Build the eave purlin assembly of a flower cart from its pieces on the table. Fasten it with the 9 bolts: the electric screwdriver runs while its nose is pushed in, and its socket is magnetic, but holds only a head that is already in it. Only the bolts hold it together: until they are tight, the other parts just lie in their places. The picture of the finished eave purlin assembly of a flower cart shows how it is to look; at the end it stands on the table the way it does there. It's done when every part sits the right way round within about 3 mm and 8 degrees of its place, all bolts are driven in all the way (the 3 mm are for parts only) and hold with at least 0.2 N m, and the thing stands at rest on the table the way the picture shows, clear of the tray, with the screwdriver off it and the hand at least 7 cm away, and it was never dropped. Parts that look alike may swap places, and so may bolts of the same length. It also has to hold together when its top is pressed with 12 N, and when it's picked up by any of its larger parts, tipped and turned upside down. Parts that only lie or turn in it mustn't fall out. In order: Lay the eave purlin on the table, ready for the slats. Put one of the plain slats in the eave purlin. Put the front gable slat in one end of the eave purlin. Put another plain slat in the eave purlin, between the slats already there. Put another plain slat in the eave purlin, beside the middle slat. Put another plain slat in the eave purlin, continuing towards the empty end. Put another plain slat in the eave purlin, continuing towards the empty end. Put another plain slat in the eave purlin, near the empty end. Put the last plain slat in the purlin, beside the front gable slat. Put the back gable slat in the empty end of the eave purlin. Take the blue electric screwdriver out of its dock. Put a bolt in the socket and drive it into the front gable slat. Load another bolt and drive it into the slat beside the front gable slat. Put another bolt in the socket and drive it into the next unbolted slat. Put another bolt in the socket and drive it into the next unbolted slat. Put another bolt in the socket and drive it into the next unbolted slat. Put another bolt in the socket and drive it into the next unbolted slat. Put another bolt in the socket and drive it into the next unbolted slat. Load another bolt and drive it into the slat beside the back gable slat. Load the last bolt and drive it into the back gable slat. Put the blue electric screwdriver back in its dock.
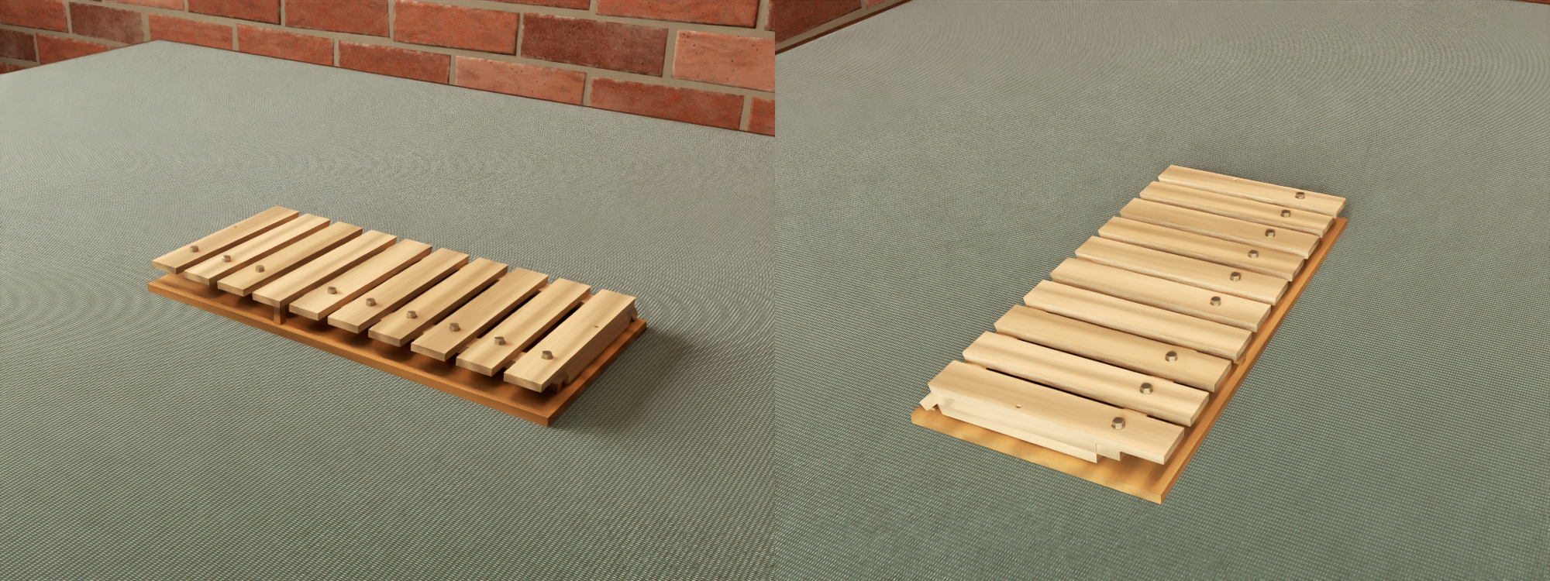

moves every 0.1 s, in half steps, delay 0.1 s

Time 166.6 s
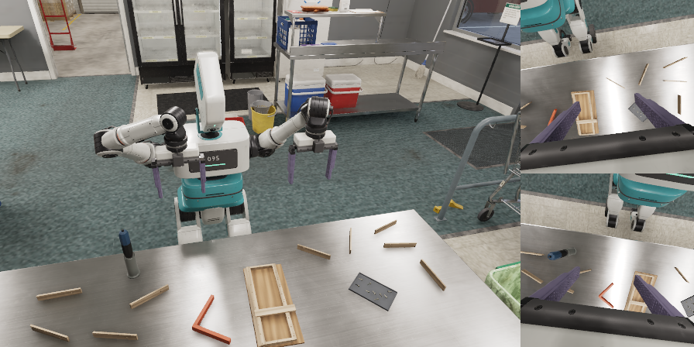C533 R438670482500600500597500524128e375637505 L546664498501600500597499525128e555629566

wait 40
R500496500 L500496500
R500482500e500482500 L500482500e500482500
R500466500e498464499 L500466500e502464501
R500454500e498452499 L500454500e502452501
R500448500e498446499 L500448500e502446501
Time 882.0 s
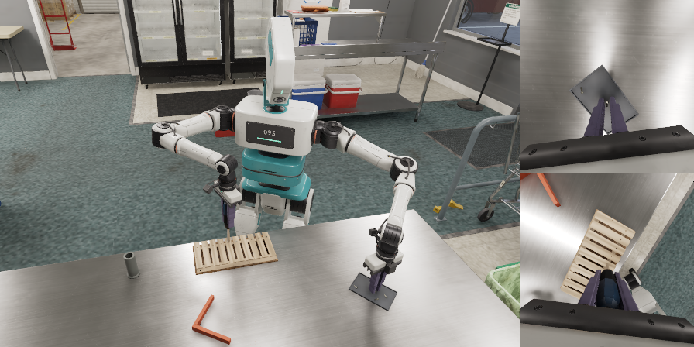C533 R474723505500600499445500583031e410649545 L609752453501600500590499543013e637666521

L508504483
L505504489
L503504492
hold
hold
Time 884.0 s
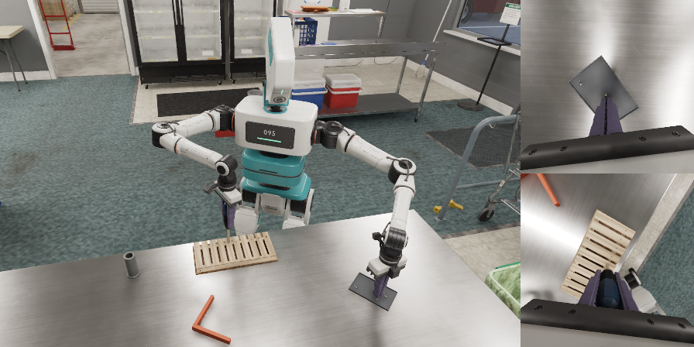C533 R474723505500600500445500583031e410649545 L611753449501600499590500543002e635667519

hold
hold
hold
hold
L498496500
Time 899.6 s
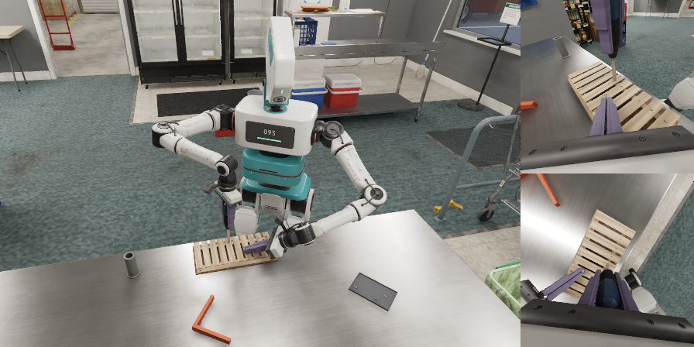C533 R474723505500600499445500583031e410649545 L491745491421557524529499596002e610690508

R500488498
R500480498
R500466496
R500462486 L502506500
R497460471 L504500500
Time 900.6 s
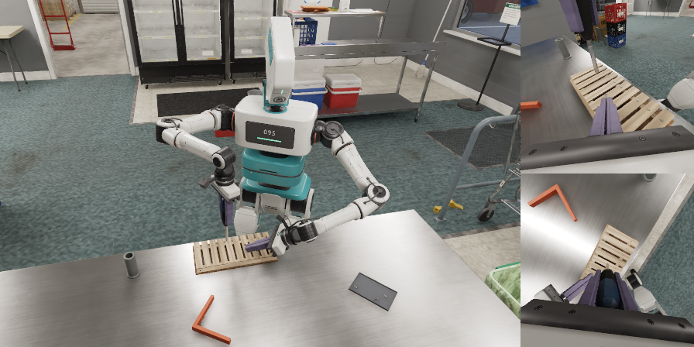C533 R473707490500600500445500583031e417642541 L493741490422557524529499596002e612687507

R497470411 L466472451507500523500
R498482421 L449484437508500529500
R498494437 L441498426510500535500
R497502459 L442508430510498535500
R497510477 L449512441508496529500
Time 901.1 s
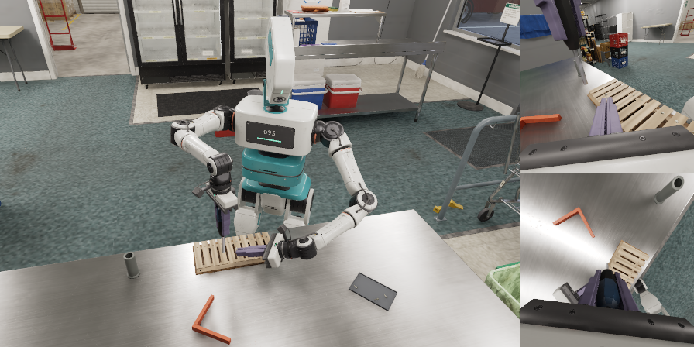C533 R472700469500600500445500583031e433640532 L483734476411535529530498595002e598696506

R497512490 L455514452505498523500
R498508498 L462514465504498519500
R500504500 L470512478503498512500
L481508492501498504500
L490504499
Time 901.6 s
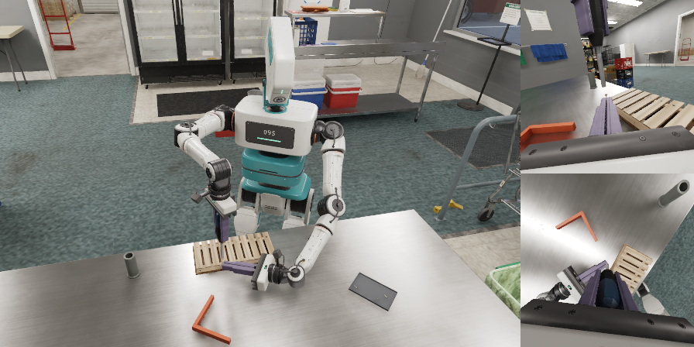C533 R472702465500600499445500583031e435642531 L471737464405513530530499595002e570700506

L496504500
hold
L500500500
hold
hold
hold
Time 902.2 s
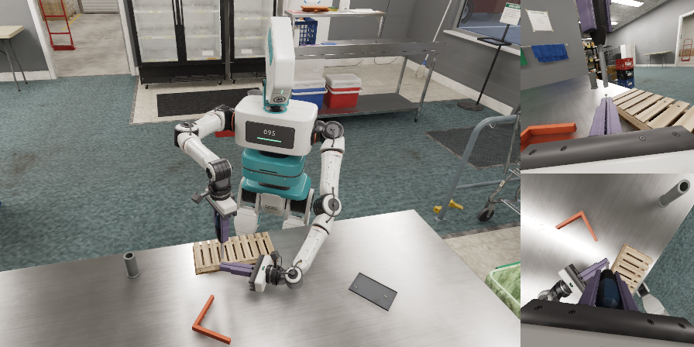C533 R472703465500600499445500583031e435642531 L470738464405513529529499596002e568700506

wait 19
R498502500
R496504500
R494508499
R492510499
R494512497
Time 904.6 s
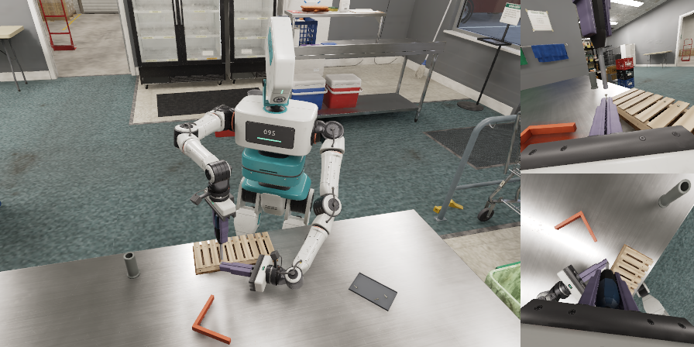C533 R471704465500600499445500583031e435642531 L470738464405513529529499596002e568700506

R496514498
R498512500
R500508502
R500504500
R500502500
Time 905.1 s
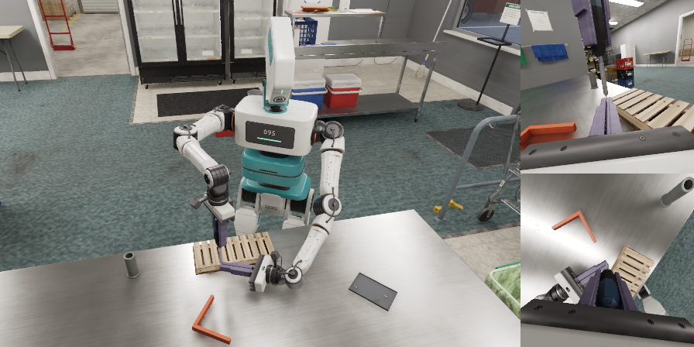C533 R470708465500600499445500583031e434644531 L470738464405513529529499596002e568700506

hold
hold
L500496500500500502500
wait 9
R500504500
R500508500
R500510500
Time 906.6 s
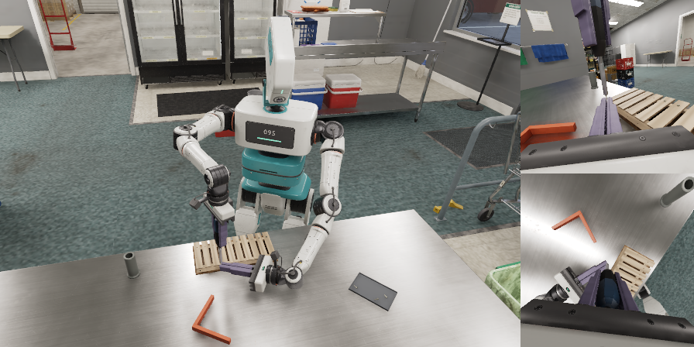C533 R470708465500600499445500583031e434644531 L470738464405513529529499596002e568700506

R500510502
R500510502
R500512502
R500512500
R500512500
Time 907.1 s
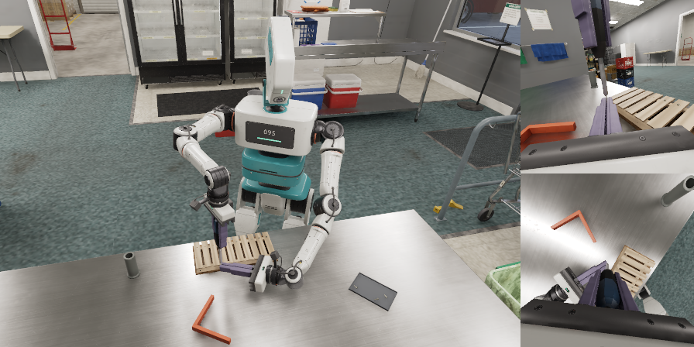C533 R470709465500600499445500583031e434645531 L470738464405514529529499596001e568700506

R500514502
R500514502
R500512502
hold
R500502502
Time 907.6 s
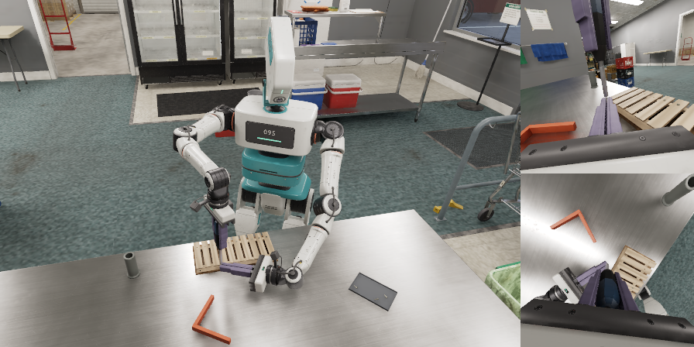C533 R470710465500600499445501583031e434646531 L470738464405514529529499596002e568700506

R500496502
hold
hold
hold
hold
hold
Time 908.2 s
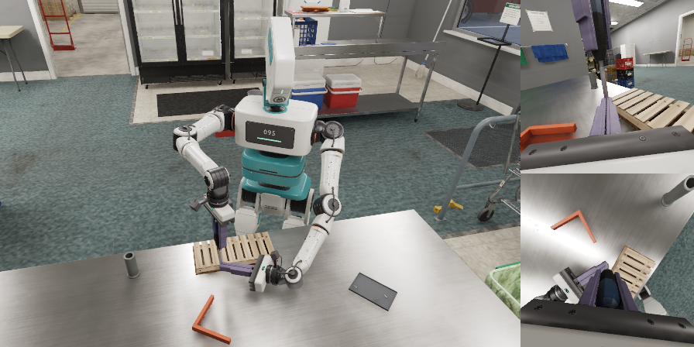C533 R470709465500600499445501583031e434645531 L470738464405513529529499596000e568700506

hold
hold
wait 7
L500498500500500500514
L500498500500500500513
hold
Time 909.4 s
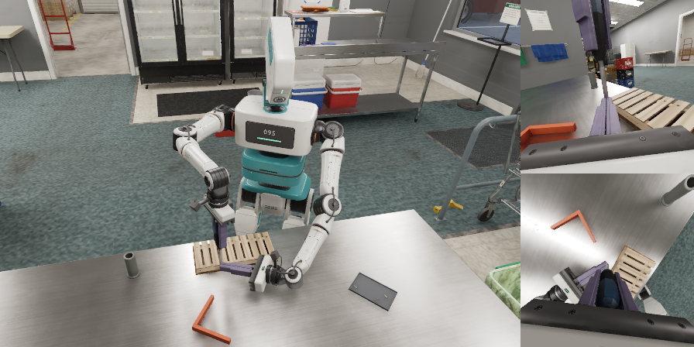C533 R470710465500600499445501583031e433645531 L470738464405514529529499596000e568700506

hold
hold
R500500498
hold
hold
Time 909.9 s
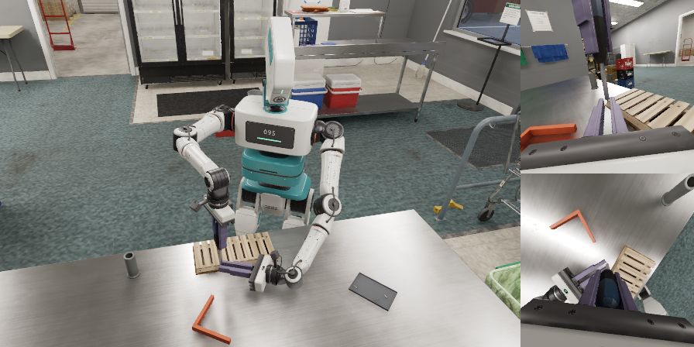C533 R470710465500600499445500583031e434646531 L470737464405513529529499596013e568700506

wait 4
R500496500
R500492500
R500486500
R502480500
R500478500
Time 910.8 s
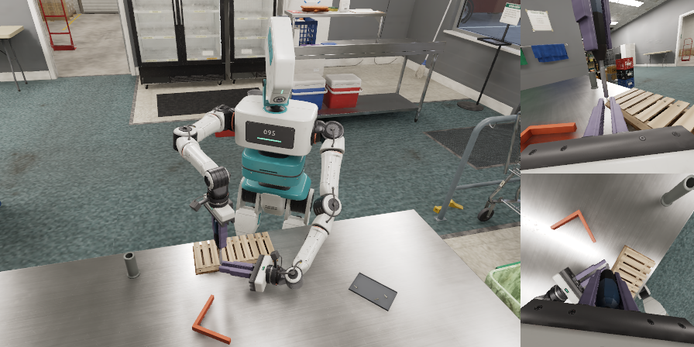C533 R470709465500600499445500583031e434645531 L470738464405513529529499596013e568700506

R500480500
R500486500
hold
hold
hold
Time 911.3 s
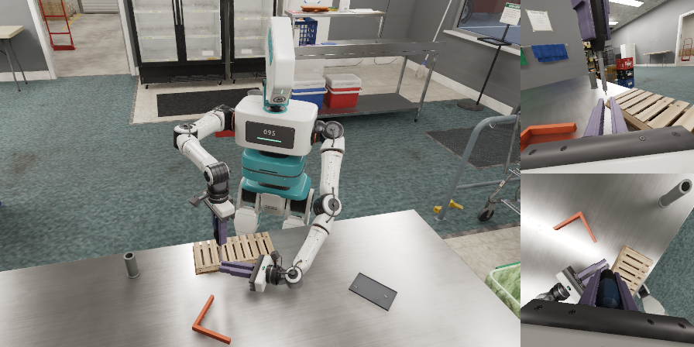C533 R470705465500600499445500583031e434643531 L470738464405513529529499596013e568700506

hold
hold
hold
hold
hold
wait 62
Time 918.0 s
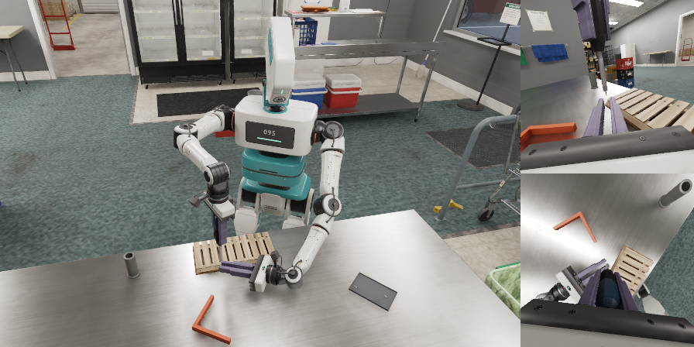C533 R470705465500600499445500583031e434643531 L470738464405513529529499596013e568700506

hold
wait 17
R500496502
R499496508 L504500499
R498494516 L512500497
R496494532 L523494495
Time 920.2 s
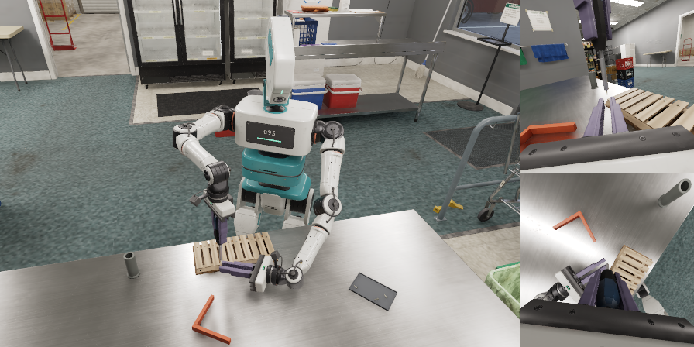C533 R470705466500600499445500583031e434643532 L471738464405513529529499596013e568700506

R496496552 L533488492
R491502571 L544482489505498495500
R487506589 L556478491512496487500
R488514595 L569476492517494480500
R491520594 L580478492524492471500
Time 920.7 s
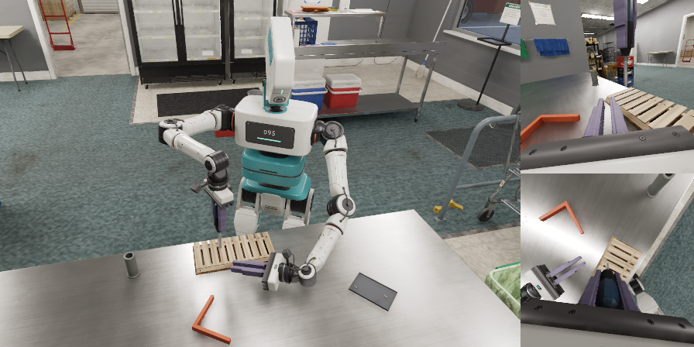C533 R468706481500600498445501583031e419642539 L481734462405517528527494596013e581700505

R492528582 L592482491531490463500
R492532567 L600488490533488460503e590440493
R494532548e477508521 L606496491533484458500
R497528528 L608502489531480458500
R499522512 L610506489529478457500
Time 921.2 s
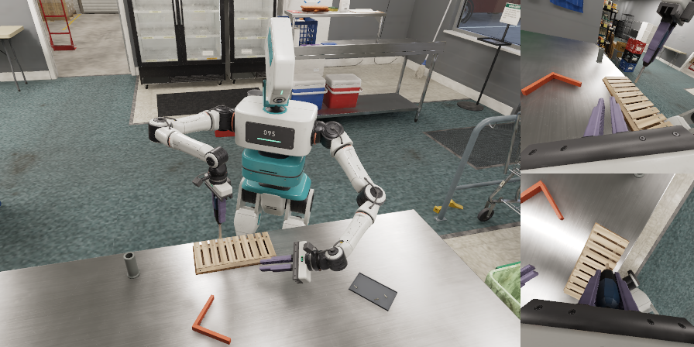C533 R466714502500600499445501583031e407645549 L509731459414544524505458591015e607687504

R501520504 L610508489529476459494
R500514500 L608510491529472459500
R500508500 L610510491527470459500
L610508489525470459500
L610508489523468461500
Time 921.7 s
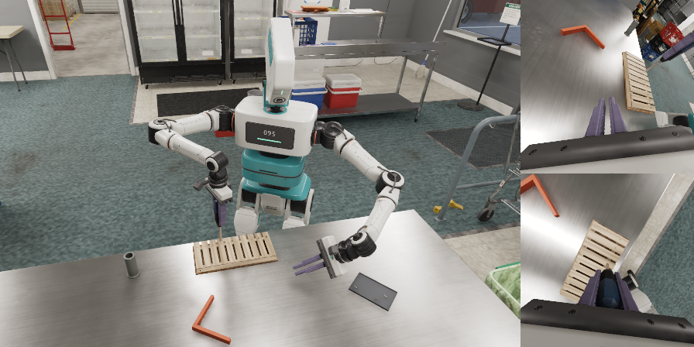C533 R466719503500600499445500583031e406647549 L540733456430569519462442573010e622674508

L610510489519464460500
L610510489517462462500
L610508487515462462500e524468517
L612508490515460462500
L610510491513458463500
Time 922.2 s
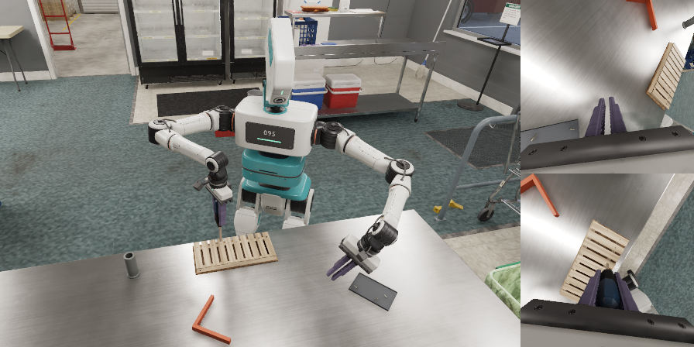C533 R466719503500600499445500583031e406647549 L571735453454588511422454542010e631665513

L612512492509458463500
L612516490504456464500
L612520490502454466500
L606526489500456468500
L596528490498460469500
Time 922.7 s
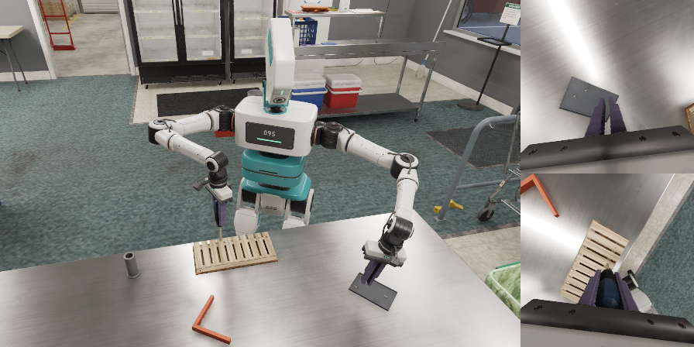C533 R466719503500600499445501583031e406647549 L601739451482598503402482501010e636661519

L578528491499468476500
L555526493498478482500
L531526496499488490500
L514524500499494496500
L504516500
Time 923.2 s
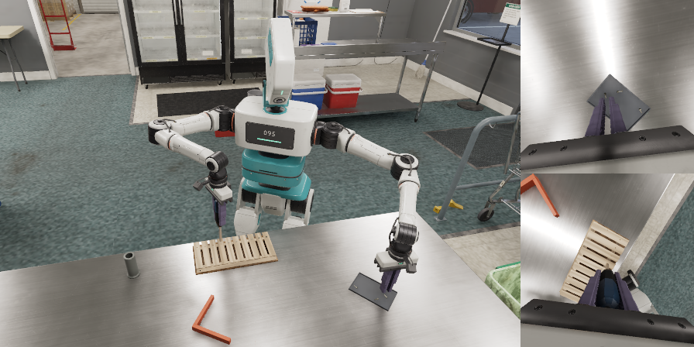C533 R466719503500600499445501583031e406647549 L617747449498600500402498479010e637662519

L500510502
L498506502
hold
L500500500
Le497492496
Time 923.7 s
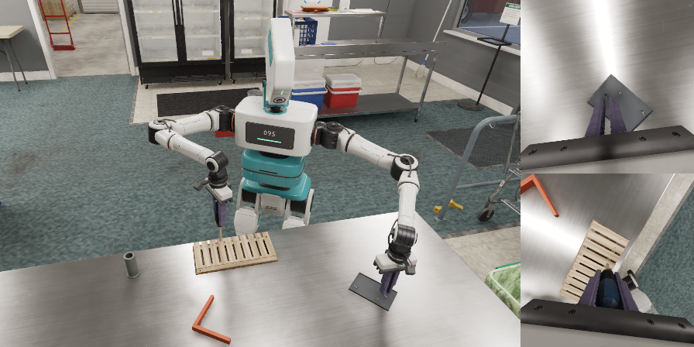C533 R466719503500600499445500583031e406647549 L617749449499600500402499478010e637663520

hold
hold
hold
hold
hold
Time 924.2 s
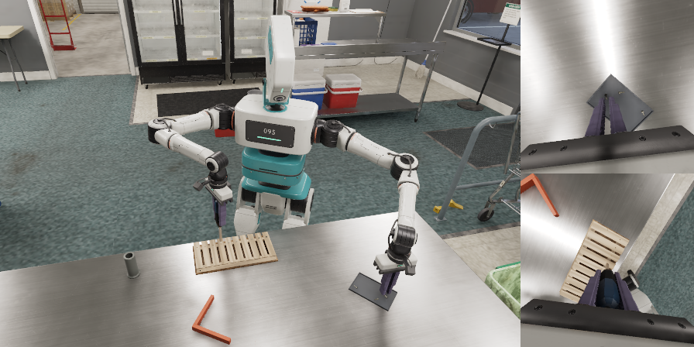C533 R466719503500600500445500583031e406646549 L617749449499600500402499478010e636662519

R500498500
hold
hold
hold
hold
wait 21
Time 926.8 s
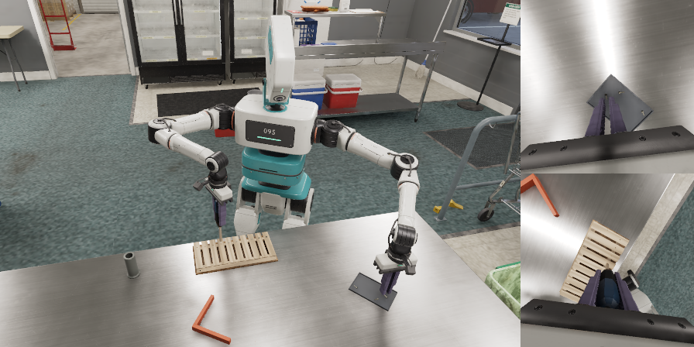C533 R466719503500600499445500583031e406646549 L617749449499600500402498478010e636662519

hold
hold
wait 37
R500500500 L500504500
L502508502502500498500
R500502500 L502512502502498498500
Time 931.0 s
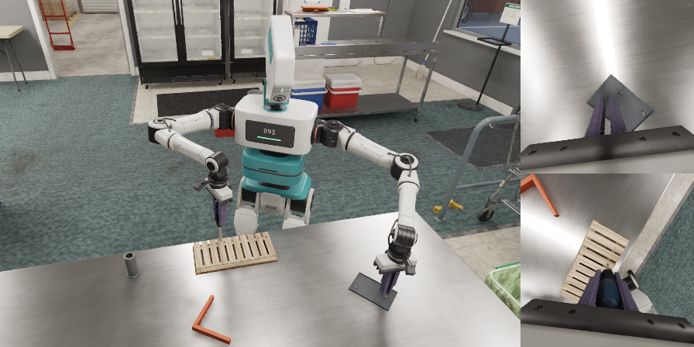C533 R466719503500600499445500583031e406646549 L617749449499600500402499478010e636662519

L500514502
R502502500 L500514502
R502502498 L500514502
R500504500 L500510500
R500504500 L500508500500500500490
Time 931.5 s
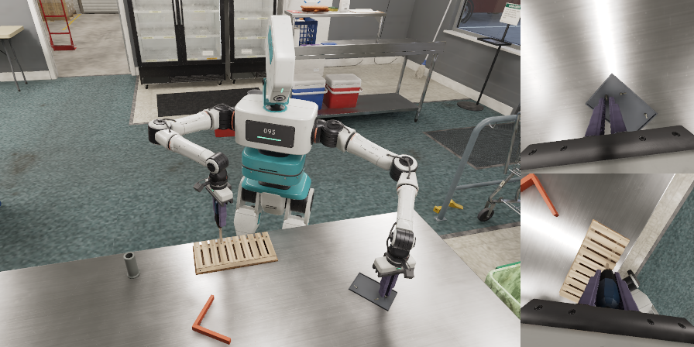C533 R466720503500600500445500583031e406647549 L617753450499600501403499478010e635663519

R500504500
hold
hold
hold
R502498500
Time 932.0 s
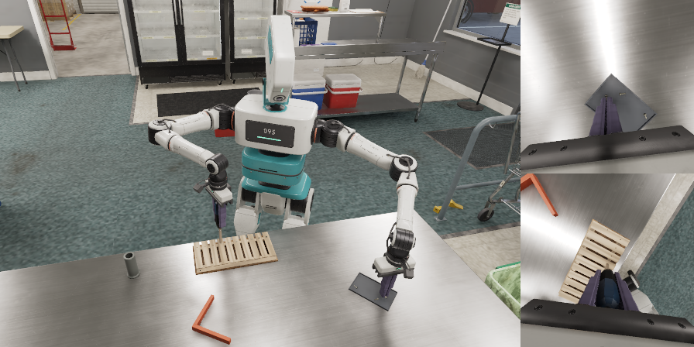C533 R466721503500600499445501583031e406647549 L617753450499600500403499478002e635663519

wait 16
L504504500
R500500500 L502496502
R500504500 L498484504500502500500
R500508500 L481470506500508504500
R500508500 L465462510501516508500
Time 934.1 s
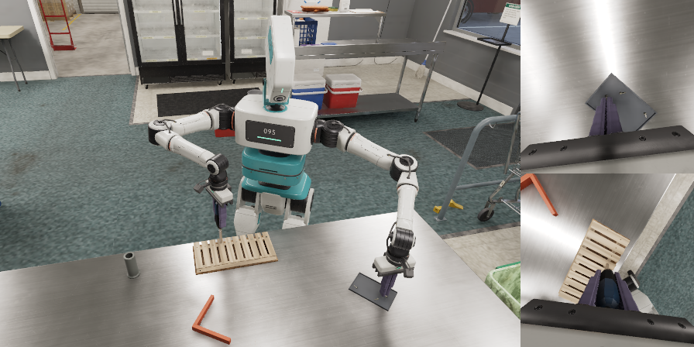C533 R466721503500600499445500583031e406648549 L617752450499600501403499478002e636663519

R500512500 L444462515503526512500
R500512500 L425466523502536518500
R500512500 L410470527502542520500
L402474528501544522500
L398482530499546524500
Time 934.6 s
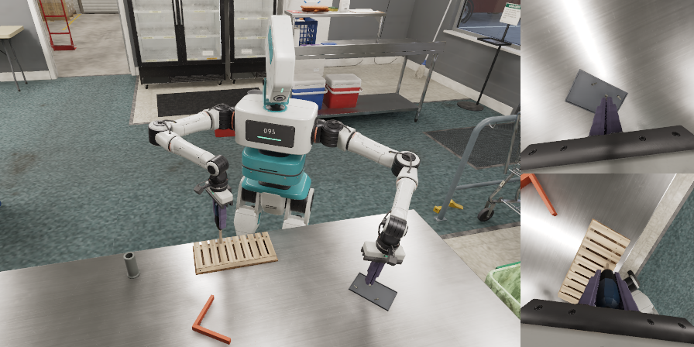C533 R466722503500600499445500583031e406648549 L603743454488599502401488501002e638661521

L397486532497546524500
L395490531495544526500
L394492529493544525500e489504489
L396494530491544525500
L395492531491544527500
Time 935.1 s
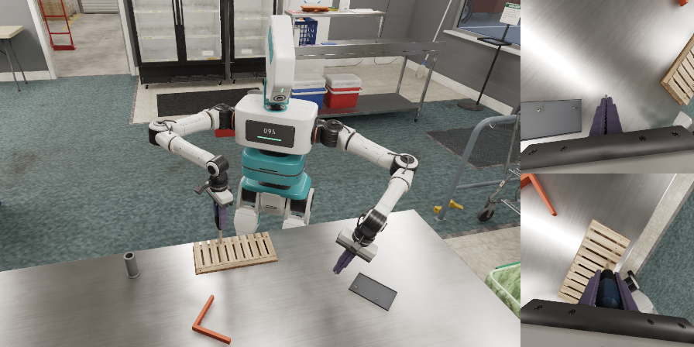C533 R466723503500600499445500583031e406648548 L572738463468594509418467547002e635662518

L397492532489542527500
L398490530487540527500
L398490530484540528500
R500510500 L396492530482540528500e478516481
L398492530480538528500
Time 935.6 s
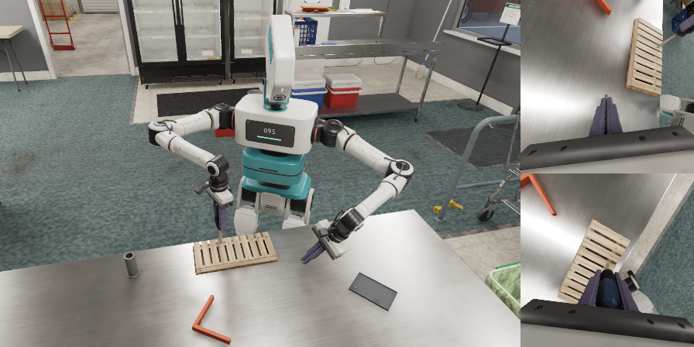C533 R466723503500600499445500583031e406648548 L543736472450585515453459578002e630667514

L398492530480536530500
L399496532480536530500
R500510500 L400498530476536529500
L402502528474534529500
L404508528474530529500
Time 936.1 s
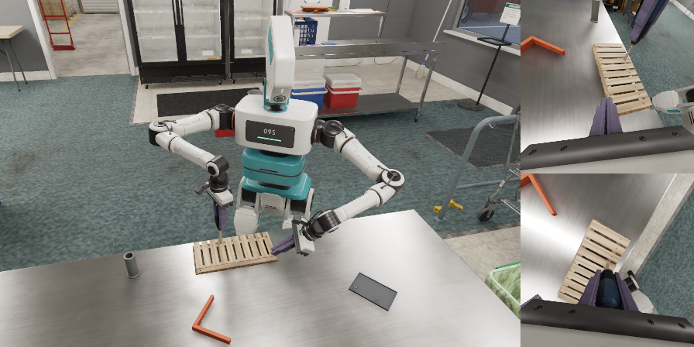C533 R466723503500600499445500583031e406649548 L518734480436574520491468594002e621674508

L406514527474528529500
L412516525476526527500
R500510502 L427522521481520522500
L443526517486512514500
L462530511493506509500e472520499
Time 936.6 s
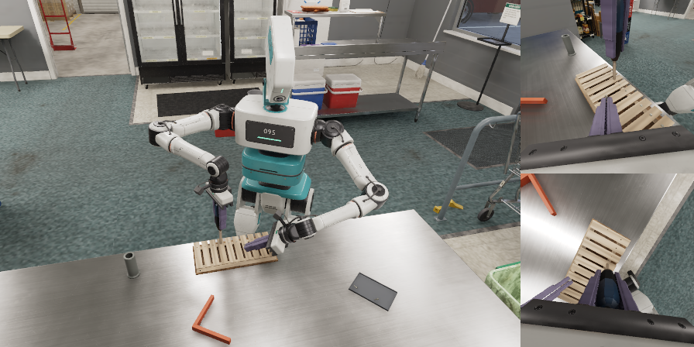C533 R466723503500600499445500583031e406649548 L490738488424560524525494597002e609686506

L477530507498504504500
R500510500 L488526503
L494520501
L498514500
L500508500
